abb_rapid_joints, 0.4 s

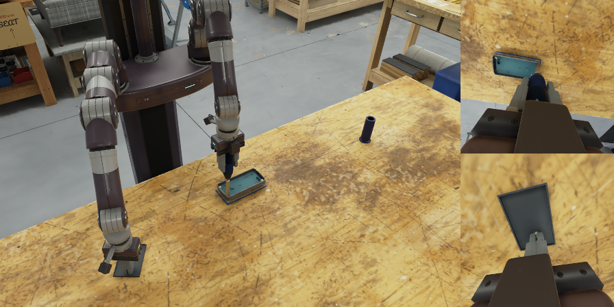R joints 20 92 -13 63 0 38 -165, 547 -365 775, 0 0 -100, 58 82 0, 3. L joints -21 41 21 85 0 33 21, 469 32 935, 0 0 -100, 0 -100 0, 37. Torso joints 778. Base. Camera 1256 -453 1767, -65 41 -65, 53 85 0
T_ROB_R: MoveAbsJ [20.1,92.0,-13.0,62.8,0.0,37.9,-164.9], vmax, fine, tool0;
T_ROB_R: g_MoveTo 2.8;
T_ROB_L: MoveAbsJ [-20.9,40.5,20.9,85.4,0.2,33.2,20.7], vmax, fine, tool0;
T_ROB_L: g_MoveTo 37.0;
Set_torso [777.5];
Set_base [0.0,0.0,0.0];

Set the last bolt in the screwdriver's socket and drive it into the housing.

T_ROB_R: MoveAbsJ [19.6,85.8,-12.1,70.1,-2.3,35.2,-160.6], vmax, fine, tool0;
T_ROB_R: g_MoveTo 0.1;
T_ROB_L: MoveAbsJ [-21.0,39.0,20.7,86.3,0.1,33.6,20.8], vmax, fine, tool0;
T_ROB_L: g_MoveTo 27.5;
Set_base [-0.1,-0.1,0.0];
